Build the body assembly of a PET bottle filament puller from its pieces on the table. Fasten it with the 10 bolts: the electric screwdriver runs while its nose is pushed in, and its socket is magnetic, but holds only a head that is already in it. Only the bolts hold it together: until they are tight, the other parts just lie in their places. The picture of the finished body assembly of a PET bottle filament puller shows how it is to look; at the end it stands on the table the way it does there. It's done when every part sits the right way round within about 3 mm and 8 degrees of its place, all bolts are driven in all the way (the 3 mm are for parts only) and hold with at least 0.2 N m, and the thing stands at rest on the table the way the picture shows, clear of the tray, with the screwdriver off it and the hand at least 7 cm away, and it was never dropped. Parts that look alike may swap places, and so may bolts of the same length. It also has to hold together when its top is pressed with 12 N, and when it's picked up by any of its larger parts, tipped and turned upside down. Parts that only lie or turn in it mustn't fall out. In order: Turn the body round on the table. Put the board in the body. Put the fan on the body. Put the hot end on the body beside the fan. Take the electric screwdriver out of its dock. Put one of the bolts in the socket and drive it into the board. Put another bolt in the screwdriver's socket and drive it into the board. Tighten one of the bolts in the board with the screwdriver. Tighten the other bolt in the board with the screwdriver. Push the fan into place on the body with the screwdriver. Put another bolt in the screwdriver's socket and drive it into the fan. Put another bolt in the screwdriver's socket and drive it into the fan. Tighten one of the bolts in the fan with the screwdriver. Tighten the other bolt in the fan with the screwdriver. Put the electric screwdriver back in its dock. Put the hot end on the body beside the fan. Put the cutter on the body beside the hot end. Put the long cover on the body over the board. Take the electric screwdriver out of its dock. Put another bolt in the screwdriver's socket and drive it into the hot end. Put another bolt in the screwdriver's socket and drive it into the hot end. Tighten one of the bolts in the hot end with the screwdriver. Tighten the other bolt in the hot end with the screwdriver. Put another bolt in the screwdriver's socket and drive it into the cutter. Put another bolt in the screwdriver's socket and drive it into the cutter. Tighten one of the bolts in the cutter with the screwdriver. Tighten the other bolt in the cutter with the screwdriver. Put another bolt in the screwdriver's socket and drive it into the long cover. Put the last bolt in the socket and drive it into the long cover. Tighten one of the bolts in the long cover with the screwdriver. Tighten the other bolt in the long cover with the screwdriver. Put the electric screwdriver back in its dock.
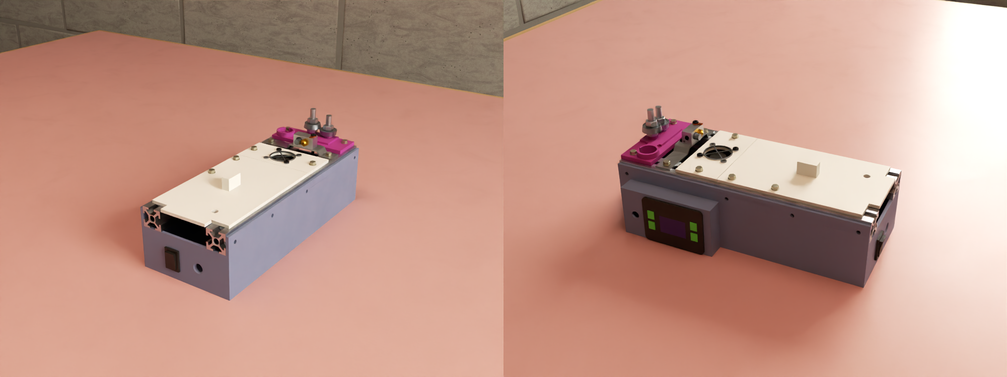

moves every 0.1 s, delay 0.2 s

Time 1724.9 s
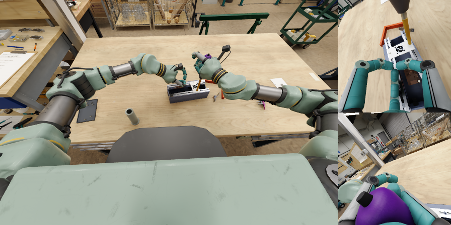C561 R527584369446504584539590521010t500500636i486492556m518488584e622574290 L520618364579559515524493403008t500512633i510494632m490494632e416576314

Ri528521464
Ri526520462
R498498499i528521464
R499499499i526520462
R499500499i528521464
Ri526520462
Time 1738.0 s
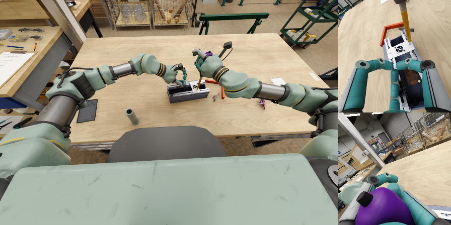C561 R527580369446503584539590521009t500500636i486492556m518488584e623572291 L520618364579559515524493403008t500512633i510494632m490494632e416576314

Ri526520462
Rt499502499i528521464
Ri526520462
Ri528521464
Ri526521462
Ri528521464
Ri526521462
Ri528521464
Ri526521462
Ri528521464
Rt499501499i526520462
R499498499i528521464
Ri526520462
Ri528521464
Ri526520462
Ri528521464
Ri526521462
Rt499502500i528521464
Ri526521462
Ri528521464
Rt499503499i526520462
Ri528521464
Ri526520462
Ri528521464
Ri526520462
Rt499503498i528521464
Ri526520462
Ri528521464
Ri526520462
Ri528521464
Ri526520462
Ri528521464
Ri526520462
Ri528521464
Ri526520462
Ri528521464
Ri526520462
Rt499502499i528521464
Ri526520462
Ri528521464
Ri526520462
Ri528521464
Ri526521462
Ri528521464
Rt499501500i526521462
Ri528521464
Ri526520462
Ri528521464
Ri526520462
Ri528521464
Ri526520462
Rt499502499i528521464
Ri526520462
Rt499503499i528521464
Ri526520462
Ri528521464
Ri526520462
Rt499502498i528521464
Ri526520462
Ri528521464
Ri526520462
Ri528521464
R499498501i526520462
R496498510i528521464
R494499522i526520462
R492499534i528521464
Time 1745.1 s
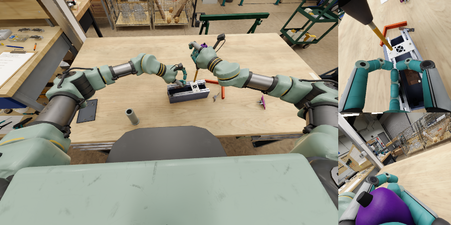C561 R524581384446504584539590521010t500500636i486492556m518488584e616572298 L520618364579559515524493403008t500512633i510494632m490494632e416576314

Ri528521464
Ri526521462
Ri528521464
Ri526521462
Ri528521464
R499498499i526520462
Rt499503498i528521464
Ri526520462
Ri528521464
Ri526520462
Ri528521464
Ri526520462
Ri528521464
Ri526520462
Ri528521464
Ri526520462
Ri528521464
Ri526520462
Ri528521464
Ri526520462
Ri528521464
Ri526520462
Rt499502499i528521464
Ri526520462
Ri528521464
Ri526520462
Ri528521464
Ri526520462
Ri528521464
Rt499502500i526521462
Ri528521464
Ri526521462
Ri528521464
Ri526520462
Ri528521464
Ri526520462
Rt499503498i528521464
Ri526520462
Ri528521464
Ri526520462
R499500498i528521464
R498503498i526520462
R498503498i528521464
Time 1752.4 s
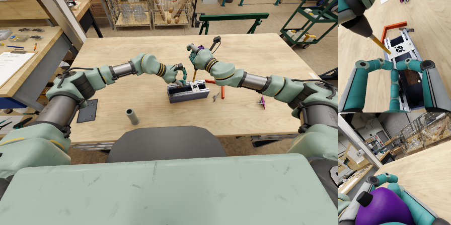C561 R523586387446506584540589520010t500500636i486492556m518488584e614574300 L520618364579559516524493403008t500512633i510494632m490494632e416576314

Ri526520462
Ri528521464
Ri527520462
Ri528521464
Ri527520462
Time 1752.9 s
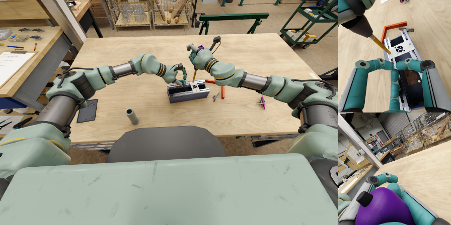C561 R523586387445506583540589520010t500500636i486492556m518488584e614574300 L520618364579559515524493403008t500512633i510494632m490494632e416576314

Ri528521464
Ri526520462
Ri528521464
Ri526520462
Ri528521464
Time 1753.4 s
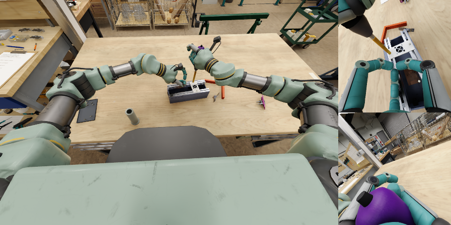C561 R523586387446506584540590520010t500500636i486492556m518488584e614574300 L520618364579559515524493403008t500512633i510494632m490494632e416576314

Ri526520462
Ri528521464
Ri526520462
Ri528521464
Ri526520462
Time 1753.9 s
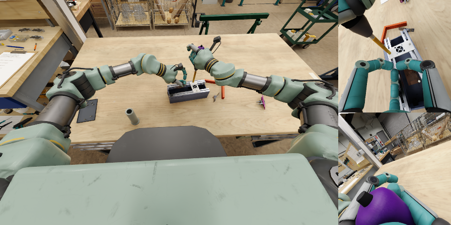C561 R523586387446506584540590520010t500500636i486492556m518488584e614574300 L520618364579559515524493403008t500512633i510494632m490494632e416576314

Ri528521464
Ri526520462
Ri528521464
Ri526520462
Ri528521464
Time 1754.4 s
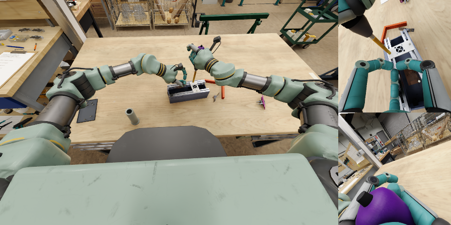C561 R523586387446506584540590520010t500500636i486492556m518488584e614574300 L520618364579559515524493403008t500512633i510494632m490494632e416576314

R499500498501499501500i526520462
R498499498501498501500i528521464
R498498498501497501500i526520462
R498498498501496501500i528521464
R499495497i526520462
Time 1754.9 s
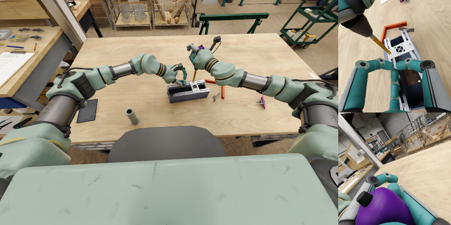C561 R523586387445506583540590520010t500500636i486492556m518488584e614574300 L520618364579559515524493403008t500512633i510494632m490494632e416576314

R499488497501498501500i528521464
R500485498i526520462
Ri528521464
R499494498i526520462
Ri528521464
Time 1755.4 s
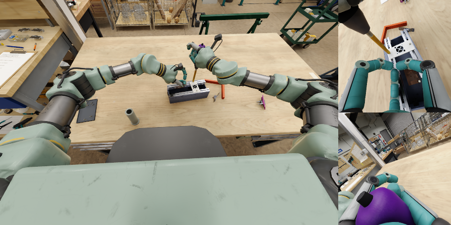C561 R522583386441504581538590523010t500500636i486492556m518488584e615573299 L520618364579559515524493403008t500512633i510494632m490494632e416576314

Ri526521462
Ri528521464
Ri526521462
Ri528521464
Ri526521462
Ri528521464
Ri526521462
Ri528521464
Ri526520462
Ri528521464
Ri526520462
Ri528521464
Ri526520462
R501497494i528521464
R503496484500501499500i526521462
R505495473500502499500i528521464
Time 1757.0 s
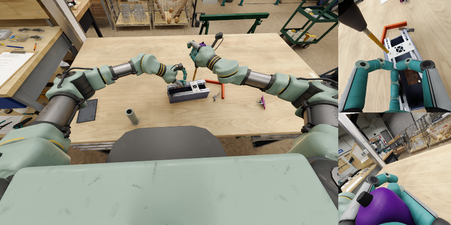C561 R522582386441504581537590523010t500500636i486492556m518488584e615572299 L520618364579559515524493403008t500512633i510494632m490494632e416576314

R507496463499503499500i526521462
R507498461499503500500i528521464
R506500466499503500500i526521462
R504501477i528521464
R501500488i526521462
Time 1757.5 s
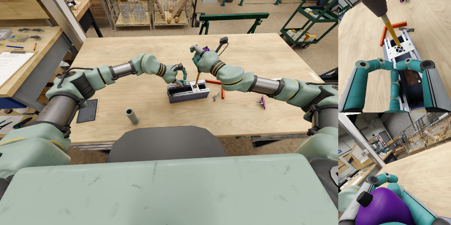C561 R525581374444504583538590522010t500500636i486492556m518488584e620572293 L520618364579559515524493403008t500512633i510494632m490494632e416576314

Ri528521464
Ri526521462
Ri528521464
Ri526520462
Ri528521464
Ri526520462
Ri528521464
Ri526520462
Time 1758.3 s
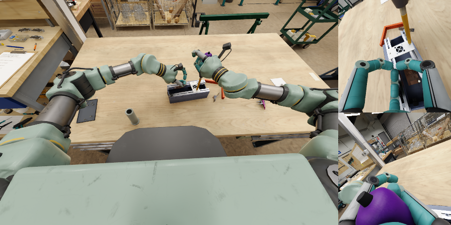C561 R526582369445504584538590521010t500499636i486492556m518488584e622573291 L520618364579559515524493403008t500512633i510494632m490494632e416576314

Ri528521464
Ri526521462
Ri528521464
Ri526521462
Ri528521464
Ri526521462
Ri528521464
Ri526521462
Ri528521464
Ri526520462
Ri528521464
Ri526520462
Ri528521464
Ri526520462
Ri528521464
Ri526521462
Ri528521464
Rt499502498i526521462
Ri528521464
Ri526521462
Ri528521464
Ri526521462
Rt499501500i528521464
Ri526520462
Ri528521464
Ri526520462
Ri528521464
Ri526520462
R499499499i528521464
R499500499i526520462
R500501499i528521464
R500501498i526520462
R500501498t499502500i528521464
R499501498i526520462
Ri528521464
R499500499i526520462
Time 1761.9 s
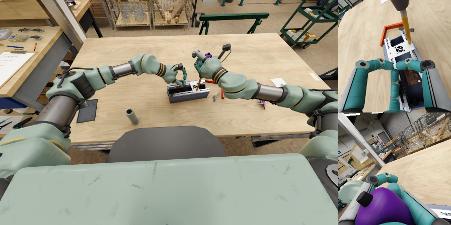C561 R527583369445504584538590521010t500499636i486492556m518488584e622573290 L520618364579559515524493403008t500512633i510494632m490494632e416576314

R499500499i528521464
R499500500t499503499i526520462
R498500500i528521464
R498501500t499503498i526521462
Ri528521464
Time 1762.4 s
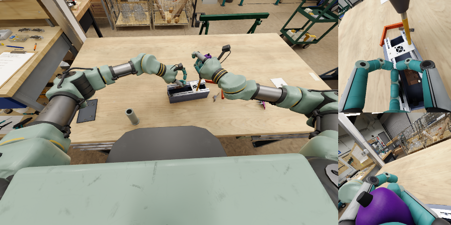C561 R527584369445504584538590521010t500499637i486492556m518488584e622574290 L520618364579559515524493403008t500512633i510494632m490494632e416576314

R498502500i526521462
Ri528521464e498502502
R499503499i526520462
Ri528521464
R499503498i526520462
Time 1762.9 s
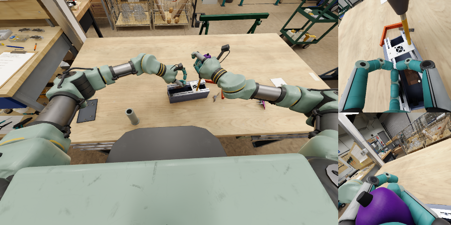C561 R526584370445505583539590520009t500500636i486492556m518488584e622574291 L520618364579559516524493403008t500512633i510494632m490494632e416576314

Ri528521464
Ri526520462
R499502499i528521464
Ri526520462
Ri528521464
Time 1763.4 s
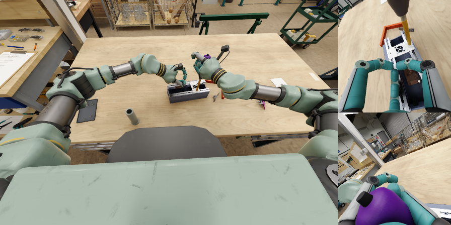C561 R526585370445505584539590520009t500500636i486492556m518488584e622574291 L520618364579559515524493403008t500512633i510494632m490494632e416576314

R498502499i526520462
R499502499i528521464
Ri526520462
Ri528521464
R499502499i527520462
